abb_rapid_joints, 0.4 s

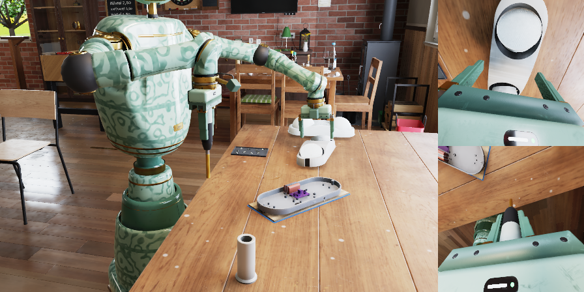R joints 91 59 -79 114 129 -119 87, 438 -279 258, 0 0 -100, 14 -99 0, 30. L joints 83 47 -97 70 106 -78 138, 572 369 89, 10 0 -100, 100 2 10, 110. Torso joints 331. Base. Camera 921 -1093 542, -46 83 -32, 88 48 -2
T_ROB_R: MoveAbsJ [90.7,59.3,-78.9,114.4,129.5,-119.0,86.8], vmax, fine, tool0;
T_ROB_R: g_MoveTo 30.0;
T_ROB_L: MoveAbsJ [83.4,47.2,-96.7,69.9,106.1,-78.2,138.0], vmax, fine, tool0;
T_ROB_L: g_MoveTo 110.0;
Set_torso [330.9];
Set_base [0.0,0.0,0.0];

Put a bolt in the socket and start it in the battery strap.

T_ROB_R: MoveAbsJ [90.8,59.2,-78.9,114.4,129.6,-119.1,86.9], vmax, fine, tool0;
T_ROB_R: g_MoveTo 0.0;
T_ROB_L: MoveAbsJ [86.5,49.1,-96.3,73.3,108.2,-82.4,140.5], vmax, fine, tool0;
